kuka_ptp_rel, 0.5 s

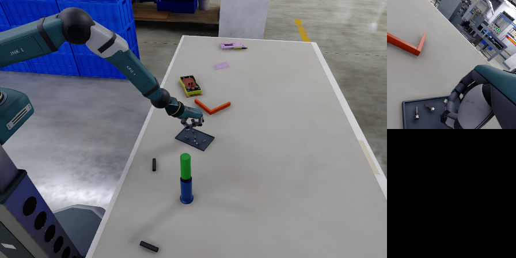R joints 66 68 81 -12 6, 351 -615 806, 10 -8 -99, 33 -94 10, 0, tips 18 38 106, 19 52 108, 7 45 65. Torso joints 710. Base. Camera -497 -729 1551, 74 10 -66, 14 -99 0

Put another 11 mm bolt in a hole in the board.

PTP_REL {A1 -2.88, A2 -3.90, A3 7.72, A4 -1.11, A5 -17.60}
